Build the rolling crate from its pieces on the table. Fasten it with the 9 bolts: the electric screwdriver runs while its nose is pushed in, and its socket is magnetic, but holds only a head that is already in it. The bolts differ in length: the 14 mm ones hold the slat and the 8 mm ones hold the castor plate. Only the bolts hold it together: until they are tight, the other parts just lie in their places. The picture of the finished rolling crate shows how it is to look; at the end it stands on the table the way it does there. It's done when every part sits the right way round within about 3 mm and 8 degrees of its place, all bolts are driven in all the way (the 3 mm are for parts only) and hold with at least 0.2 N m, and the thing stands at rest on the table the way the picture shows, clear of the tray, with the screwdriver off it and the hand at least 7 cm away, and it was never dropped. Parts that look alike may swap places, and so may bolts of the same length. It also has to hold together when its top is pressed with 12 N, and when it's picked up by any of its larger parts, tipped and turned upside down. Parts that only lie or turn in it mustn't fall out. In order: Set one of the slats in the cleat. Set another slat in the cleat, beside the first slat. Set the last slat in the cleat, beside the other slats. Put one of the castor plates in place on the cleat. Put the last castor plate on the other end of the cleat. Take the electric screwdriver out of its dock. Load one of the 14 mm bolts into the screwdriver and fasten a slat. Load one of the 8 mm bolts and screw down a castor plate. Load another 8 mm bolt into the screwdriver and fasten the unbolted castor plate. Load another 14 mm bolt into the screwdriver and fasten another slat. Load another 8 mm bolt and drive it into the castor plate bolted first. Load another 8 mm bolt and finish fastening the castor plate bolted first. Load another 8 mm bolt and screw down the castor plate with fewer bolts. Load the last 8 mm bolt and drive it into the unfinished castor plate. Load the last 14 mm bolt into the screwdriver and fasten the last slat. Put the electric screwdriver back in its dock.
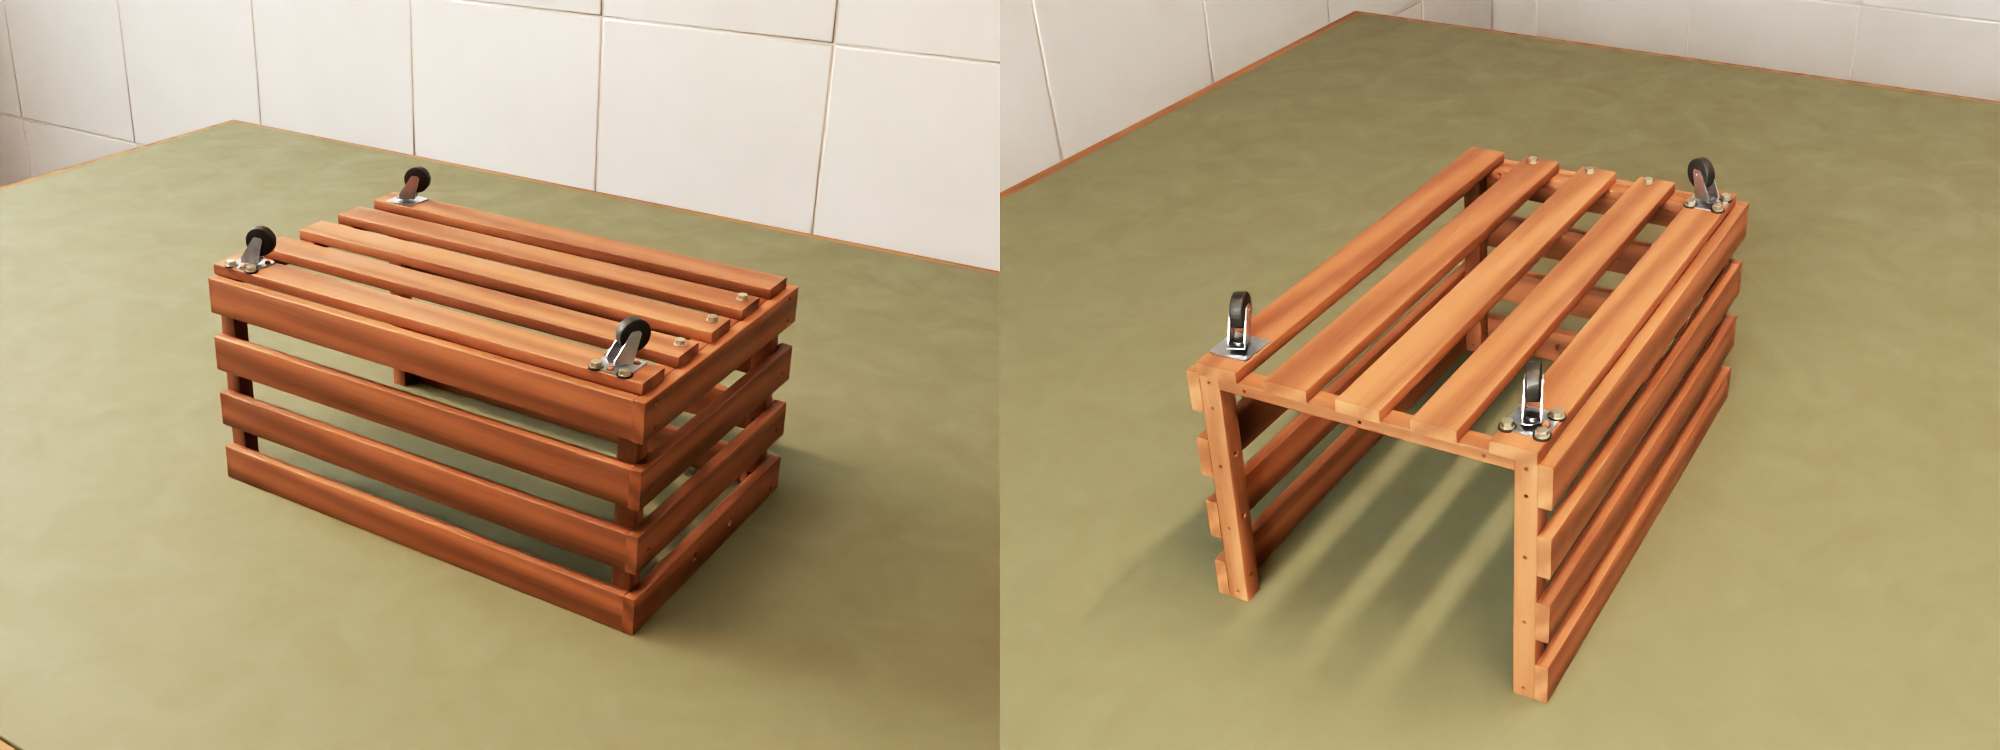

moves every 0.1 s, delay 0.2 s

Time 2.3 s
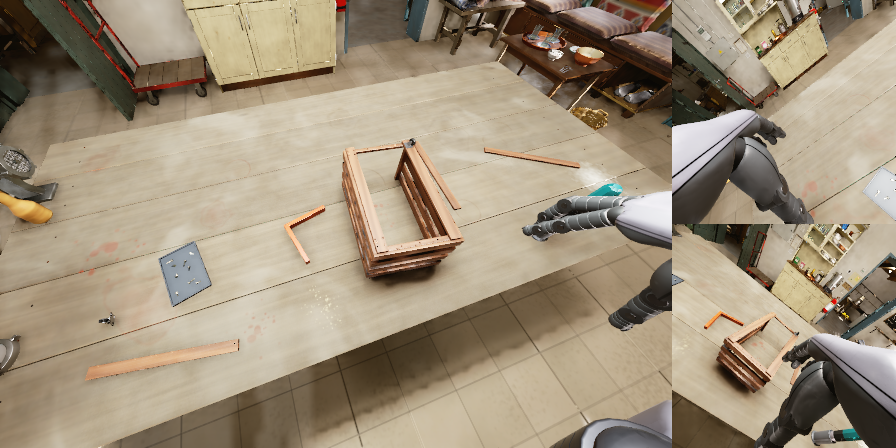C560 R572562272500600501468499595096t515488623i526605624m505606625r484606622l460602603e647559249 L368562301500600500532500405096t515512623i526395624m505394625r484394622l460398603e399508202 E482560

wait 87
R500499500e500499500 L500499500
R500498500e500498500 L500498500
R500497500e500497500 L500497500
R500497500e500497500 L500497500
R500497500e500497500 L500497500
R500496500e500496500 L500497500
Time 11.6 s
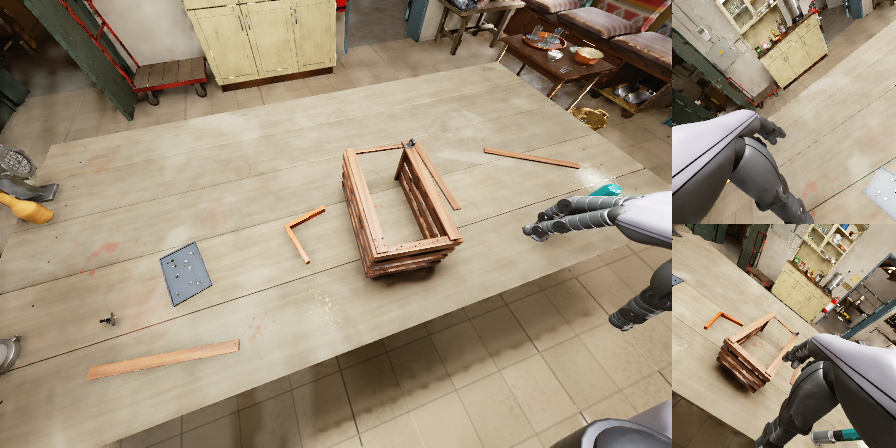C560 R572562272500600501468499595096t515488623i526605624m505606625r484606622l460602603e647559249 L368562301500600500532500405096t515512623i526395624m505394625r484394622l460398603e399508202 E482560

R500496500e500496500 L500496500
R500495500e500495501 L500495500
R500495500e500495501 L500494500
R500494500e500494500 L500494500
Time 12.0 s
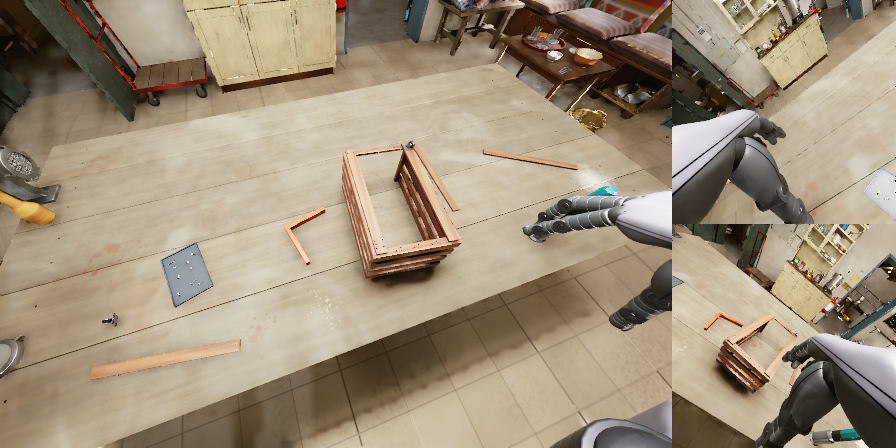C560 R569562272500600501468499595096t515488623i526605624m505606625r484606622l460602603e643559249 L364562302500600500532500405096t515512623i526395624m505394625r484394622l460398603e396508203 E482560

R500494500e500494500 L500494500
R500493500e500493500 L500493500
R500493500e500493500 L500493500
R500492500e500492500 L500493500
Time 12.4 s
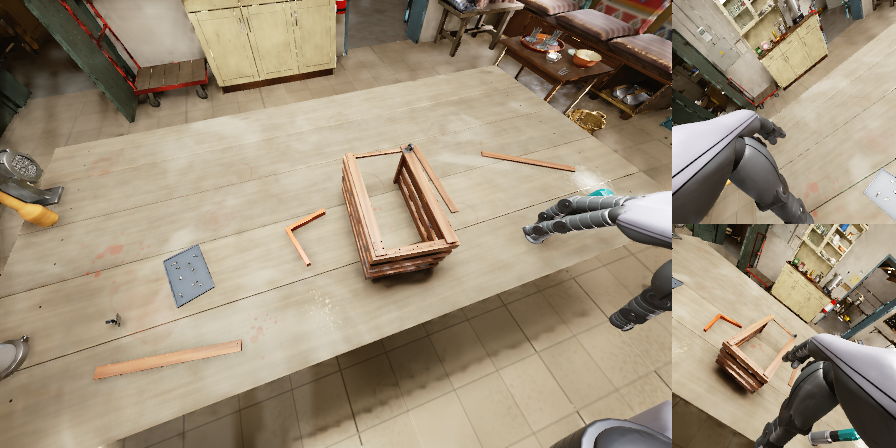C559 R569562273500600501468499595096t515488623i526605624m505606625r484606622l460602603e644560250 L365562303500600500532500405096t515512623i526395624m505394625r484394622l460398603e396508204 E482560

R500492500e500491500 L500492500
R500491500e500491501 L500491500
R500491500e500491501 L500491500
R500491500e500490500 L500491500
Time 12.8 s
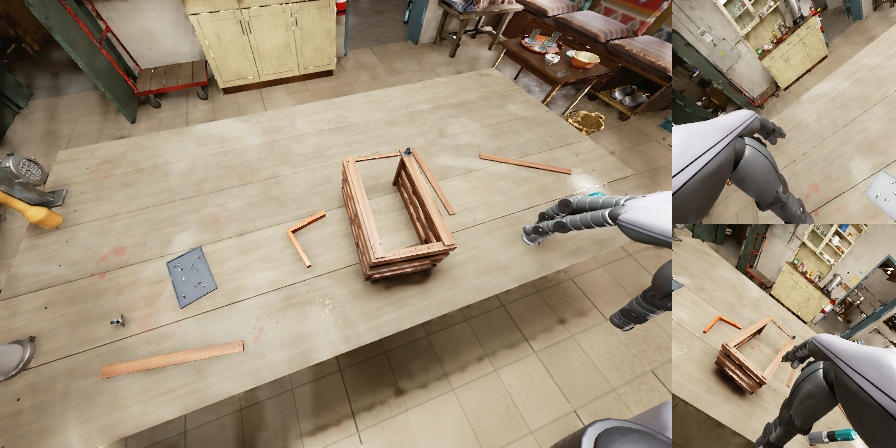C560 R573561270500600501470499595096t515488623i526605624m505606625r484606622l460602603e648558246 L370561304500600500530500405096t515512623i526395624m505394625r484394622l460398603e399507204 E482560

R500490500e500490500 L500490500
R500490500e500489500 L500490500
R499489500e500489501 L500489500e500489500
R500489500e500489501 L500489500
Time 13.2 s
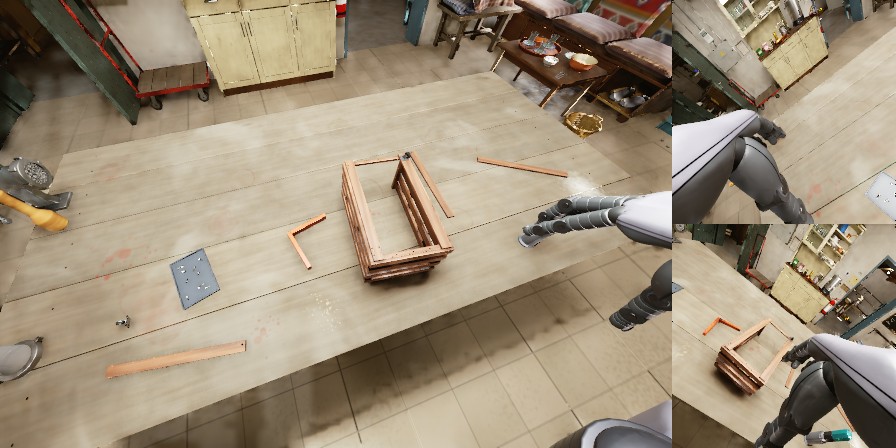C559 R565564270500600501469500595096t515488623i526605624m505606625r484606622l460602603e640561247 L361564302500600500531500405096t515512623i526395624m505394625r484394622l460398603e392510202 E482560

R500489500e500489501 L500489500e500489500
R500489500e500489500 L500489500e500489500
R500488500e500488500 L500488500e500488500
R500487500e500487500 L500488500e500487500
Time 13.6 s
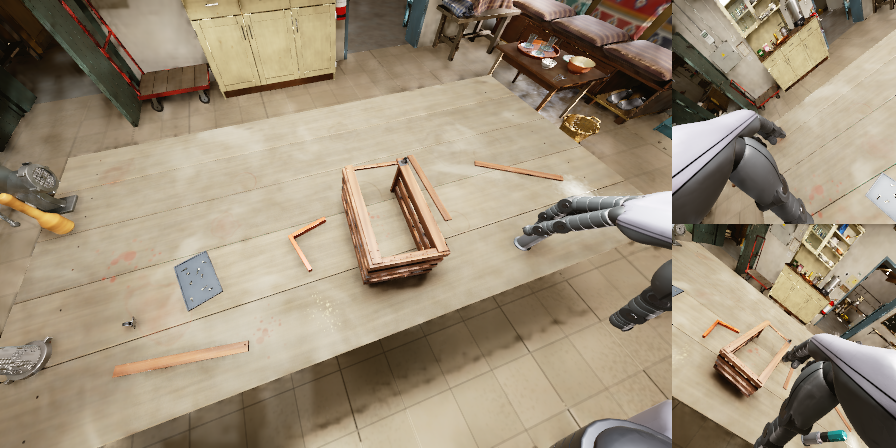C560 R569562271500600501469499595096t515488623i526605624m505606625r484606622l460602603e643559248 L364562303500600500531500405096t515512623i526395624m505394625r484394622l460398603e395508203 E482560

R500487500e500487500 L500487500e500487500
R500488500e500488500 L500488500e500488500
R500488500e500488500 L500487500e500487500
R500487500e500487500 L500487500e500487500
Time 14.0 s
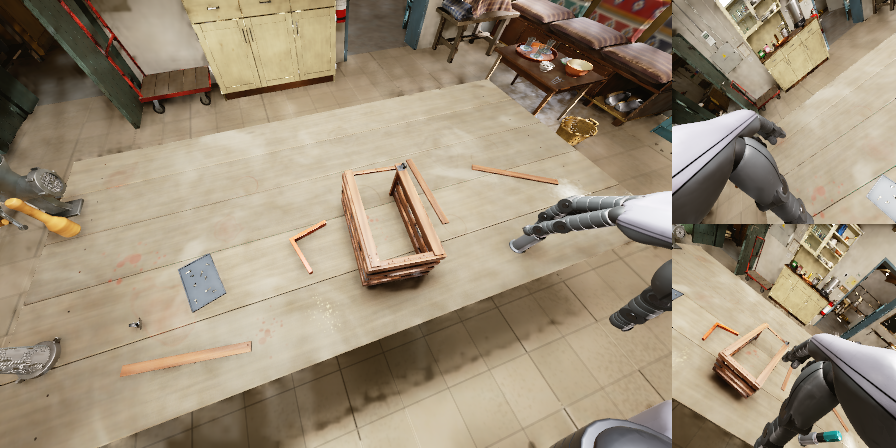C559 R569562272500600501469499595096t515488623i526605624m505606625r484606622l460602603e644559249 L365562303500600500532500405096t515512623i526395624m505394625r484394622l460398603e396508203 E482560

R500487500e500486501 L500487500e500486500
R500487500e500486501 L500487500e500486500
R500486500e500486500 L500486500e500486500
R500486500e500486500 L500486500e500486500
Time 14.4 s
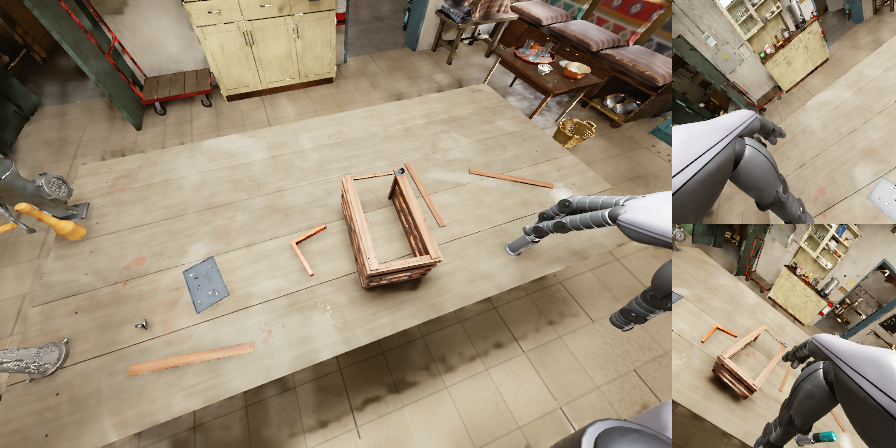C559 R570561271500600501470500595096t515488623i526605624m505606625r484606622l460602603e644558247 L366561305500600500530500405096t515512623i526395624m505394625r484394622l460398603e396507204 E482560

R500486500e500486500 L500486500e500486500
R500486500e500486501 L500486500e500486500
R500486500e500486501 L500487500e500486500
R500486500e500486500 L500487500e500486500
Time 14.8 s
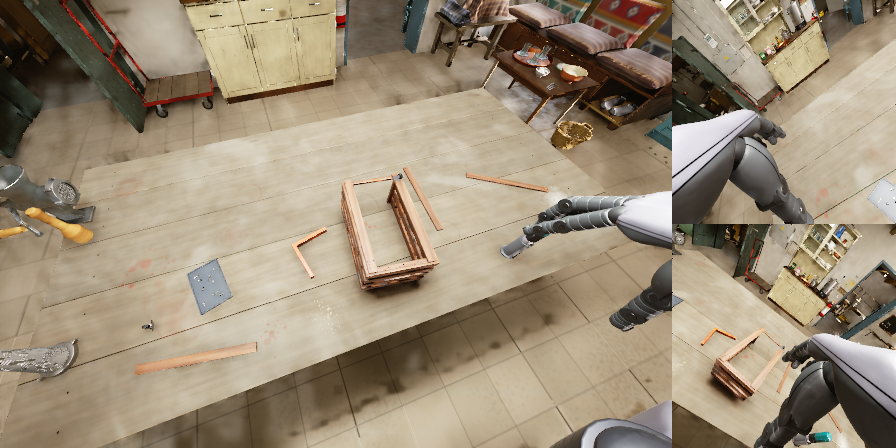C560 R571563271500600501469499595096t515488623i526605624m505606625r484606622l460602603e645560248 L367563302500600500531500405096t515512623i526395624m505394625r484394622l460398603e397509202 E482560

R500487500e500486500 L500487500e500486500
R500487500e500486500 L500486500e500486500
R500486500e500486500 L500486500e500486500
R500486500e500486500 L500486500e500486500
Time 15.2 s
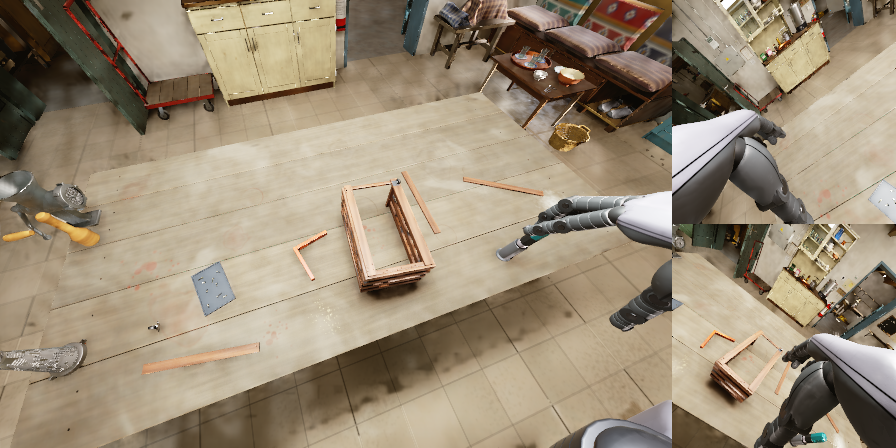C560 R574562272500600501469499595096t515488623i526605624m505606625r484606622l460602603e648560249 L370562303500600500532500405096t515512623i526395624m505394625r484394622l460398603e401508203 E482560

R500486500e500486500 L500486500e500486500
R500487500e500486500 L500486500e500486500
R500487500e500487501 L500487500e500486500
R500487500e500487501 L500487500e500487500
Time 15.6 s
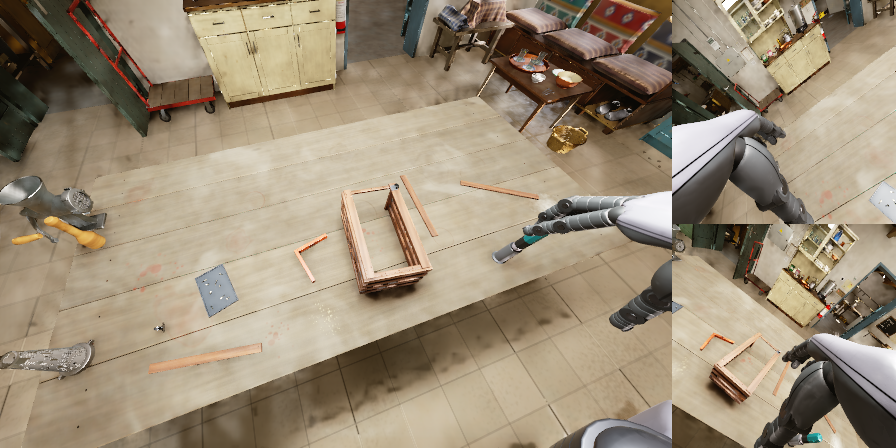C560 R570562271500600501468499595096t515488623i526605624m505606625r484606622l460602603e644559248 L365562301500600500532500405096t515512623i526395624m505394625r484394622l460398603e397508202 E482560

R500486500e500486500 L500487500e500487500
R500487500e500486500 L500487500e500487500
R500487500e500487500 L500487500e500487500
R500487500e500487500 L500487500e500487500
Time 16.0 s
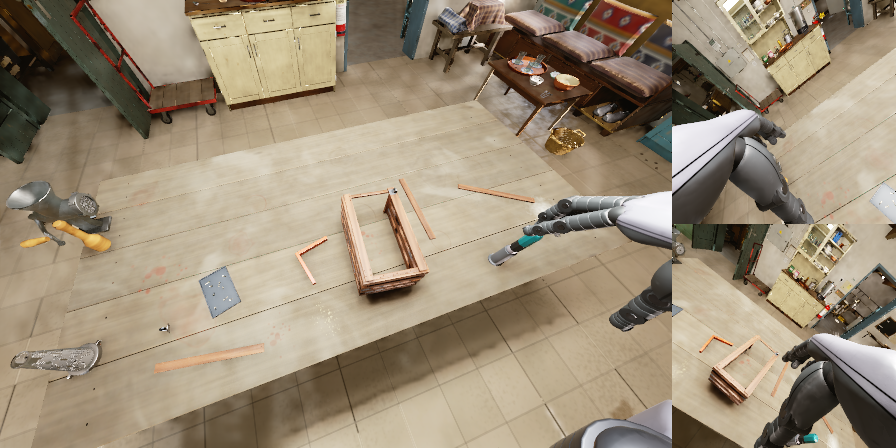C560 R572558272500600501468499595096t515488623i526605624m505606625r484606622l460602603e646555249 L368557302500600500532500405096t515512623i526395624m505394625r484394622l460398603e399504202 E482560

R500488500e500487500 L500488500e500488500
R500488500e500488500 L500488500e500488500
R500488500e500488500 L500488500e500488500
R500488500e500488500 L500488500e500488500
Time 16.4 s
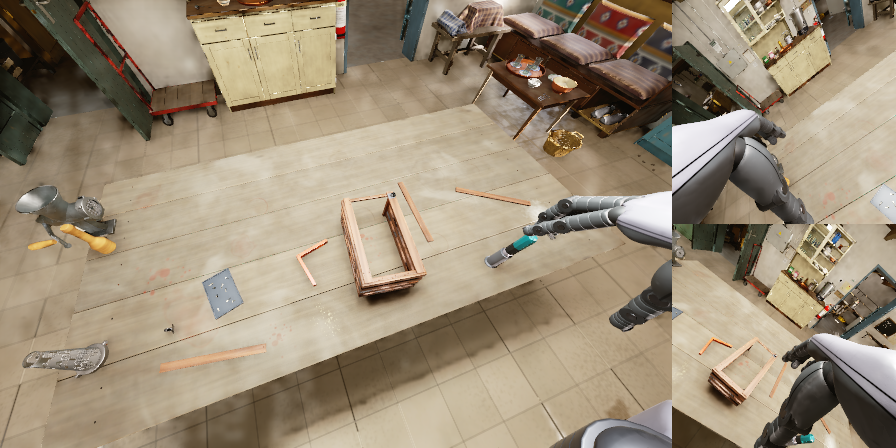C560 R567561269500600501469499595096t515488623i526605624m505606625r484606622l460602603e642559246 L363561301500600500531500405096t515512623i526395624m505394625r484394622l460398603e394508201 E482560

R500489500e500488500 L500488500
R500489500e500489500 L500489500e500489500
R500489500e500489500 L500490500
R500489500e500489500 L500490500
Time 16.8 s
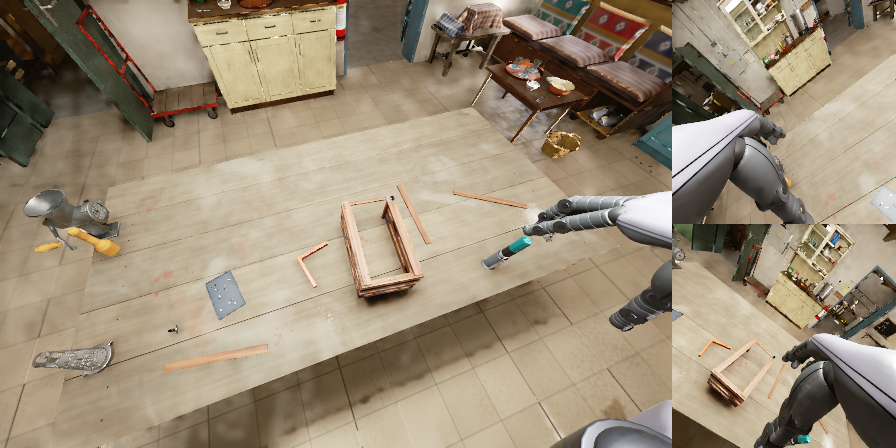C560 R568562274500600501469499595096t515488623i526605624m505606625r484606622l460602603e643560250 L364562305500600500531500405096t515512623i526395624m505394625r484394622l460398603e395509205 E482560

R500490500e500490500 L500490500
R500491500e500491500 L500491500
R500491500e500491500 L500491500
R500491500e500491500 L500491500
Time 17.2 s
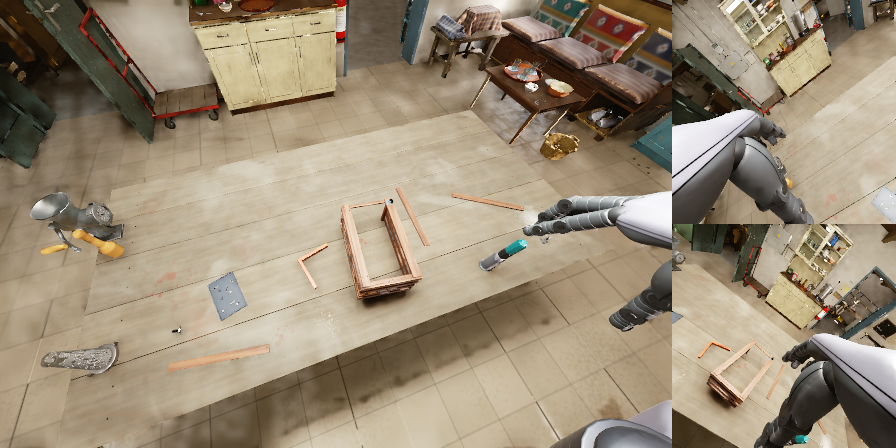C560 R569561271500600501469499595096t515488623i526605624m505606625r484606622l460602603e643558248 L365561302500600500531500405096t515512623i526395624m505394625r484394622l460398603e396507202 E482560

R500492500e500492500 L500492500
R500493500e500493500 L500492500
R500493500e500493500 L500493500
R500493500e500493500 L500493500
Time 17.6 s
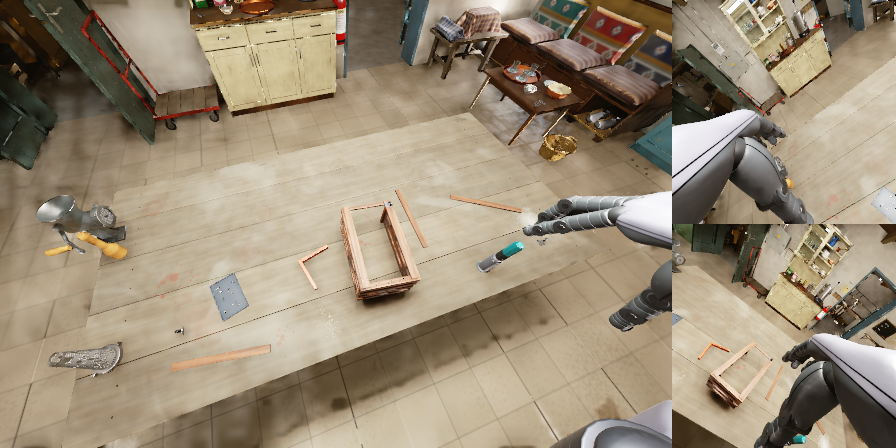C559 R569562272500600501469499595096t515488623i526605624m505606625r484606622l460602603e643560249 L365562304500600500531500405096t515512623i526395624m505394625r484394622l460398603e395508204 E482560

R500493500e500493500 L500494500
R500494500e500494500 L500494500
R500495500e500495500 L500494500
R500495500e500495500 L500495500
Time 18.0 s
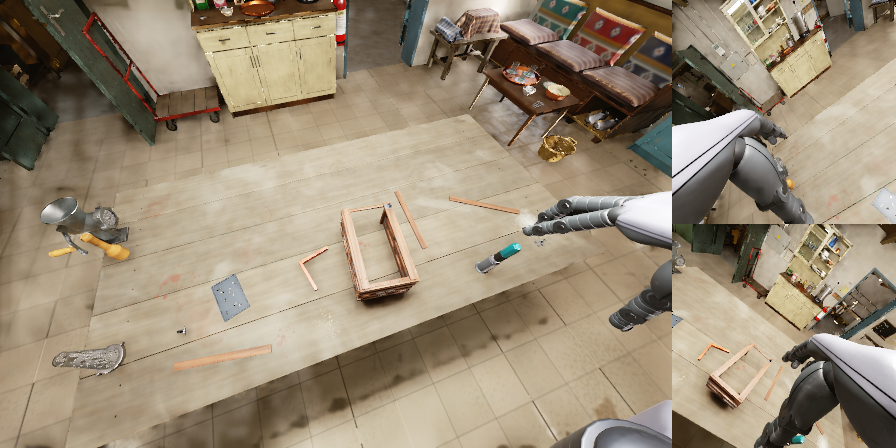C559 R570561272500600501469499595096t515488623i526605624m505606625r484606622l460602603e645559248 L366561303500600500531500405096t515512623i526395624m505394625r484394622l460398603e397508203 E482560

R500495500e500495500 L500495500
R500496500e500496500 L500496500
R500497500e500497500 L500497500
R500498500 L500497500
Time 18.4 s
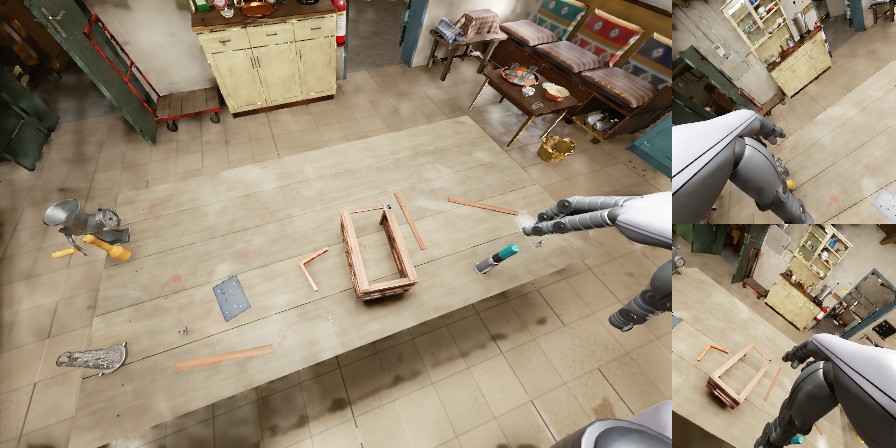C561 R568565267500600501469499595096t515488623i526605624m505606625r484606622l460602603e642562243 L364565299500600500531500405096t515512623i526395624m505394625r484394622l460398603e394511199 E482560

R500498500e500498500
R500498500 L500498500
hold
hold
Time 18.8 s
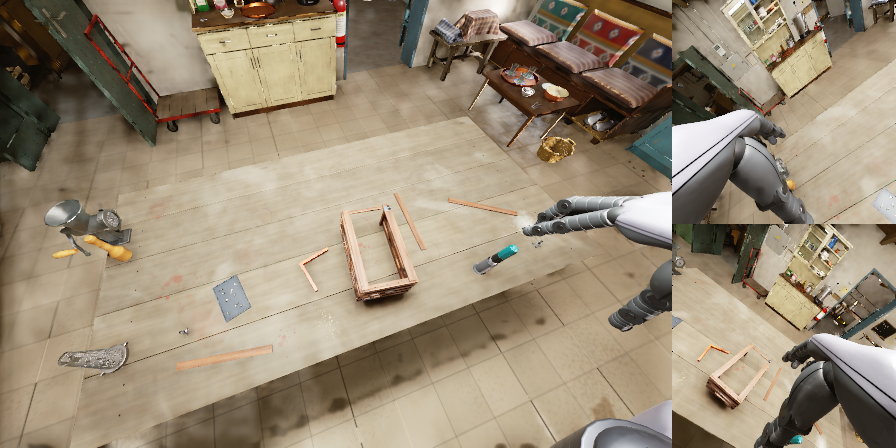C560 R571562272500600500468500595096t515488623i526605624m505606625r484606622l460602603e646559249 L367562302500600500532500405096t515512623i526395624m505394625r484394622l460398603e398508202 E482560

hold
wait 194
Lm500504500
Lm500524497r501516501l501505502
Lm500551480r504544492l506528506
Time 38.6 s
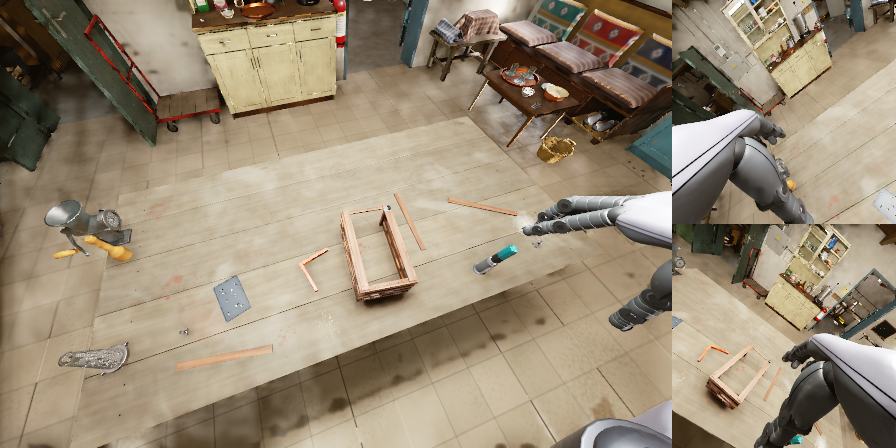C560 R571562272500600501468499595096t515488623i526605624m505606625r484606622l460602603e646559248 L367562302500600500532500405096t515512623i526395624m505394625r484394622l460398603e398508202 E482560

Li500501500m500555456r505562465l512557490
Lm500535456r503548448l511558461
Lm500513473r501522457l506533454
Li500499500l501507469
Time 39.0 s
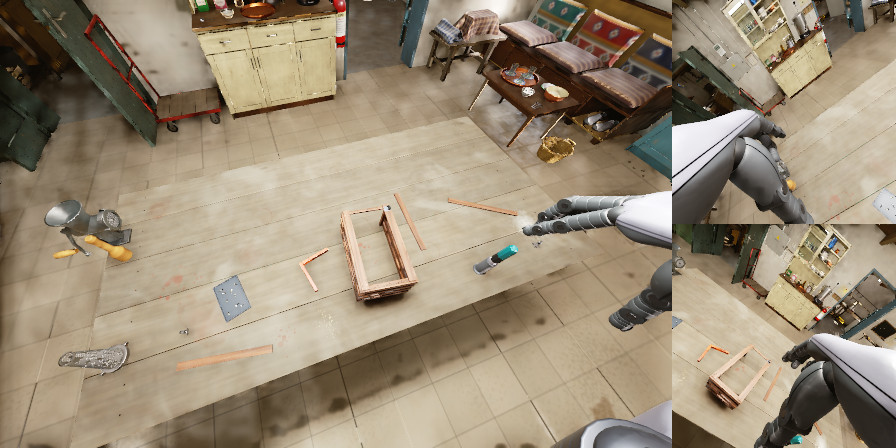C560 R571562272500600501468499595096t515488623i526605624m505606625r484606622l460602603e646559248 L367562302500600500532500405078t515512623i526395625m505444605r488439612l467429608e398508202 E482560

Lm500501495r500501493l499498488
Lr500499496l500500495
Lr500499497
hold
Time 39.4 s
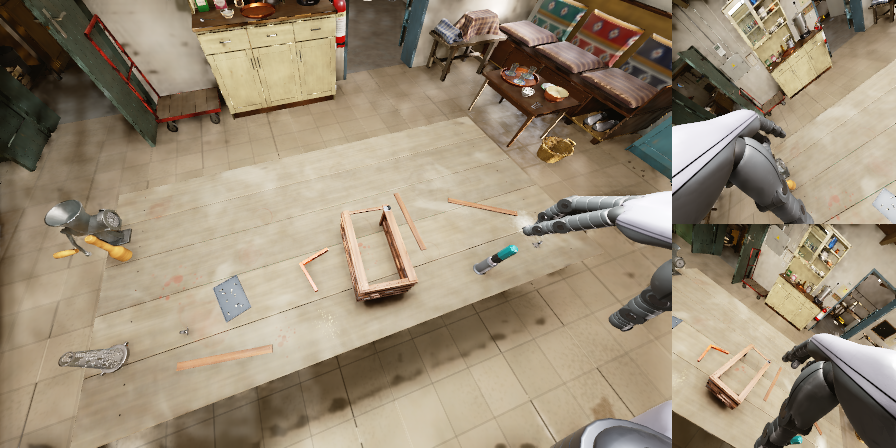C560 R571562272500600501468499595096t515488623i526605624m505606625r484606622l460602603e646559248 L367562302500600500532500405072t515512623i526395624m505457577r489461569l473462563e398508202 E482560

L499501500
L498503499501501500500
L496507499502502499500
L494512498503503499500
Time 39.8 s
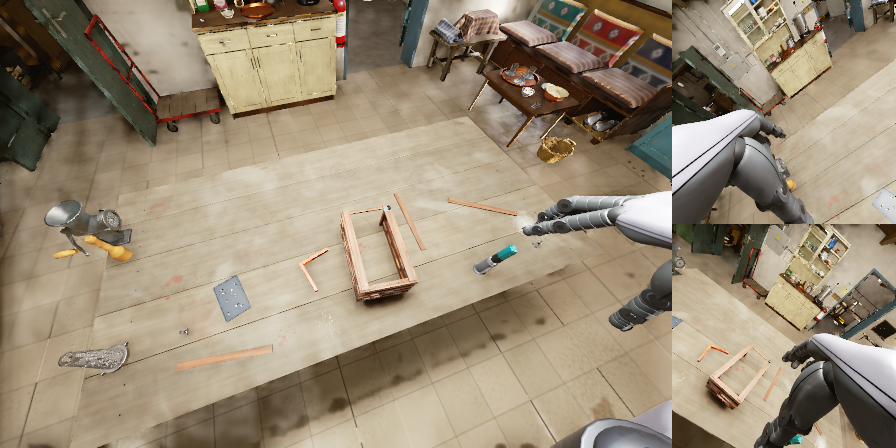C560 R571562272500600501468499595096t515488623i526605624m505606625r484606622l460602603e646559248 L366562302499600500532501405072t515512623i526395625m505457574r489460566l473462560e398508202 E482560

L493516497504504499500
L491519496506505498500
L489523496507505498500
L488527495508505499500
